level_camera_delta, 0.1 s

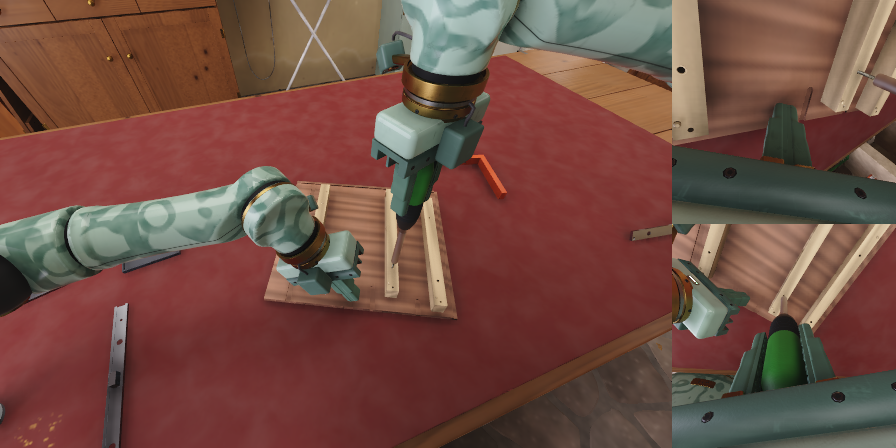R 93 253 255, 1 100 -1, 79 0 61, 30. L 24 426 213, 49 87 -8, 85 -50 -15, 0. Base. Head -8 50. Camera 1208, 0 77 64, 100 0 0

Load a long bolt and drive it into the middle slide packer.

R500506501500500500490 L500504500500500500500 B500500500 E501500
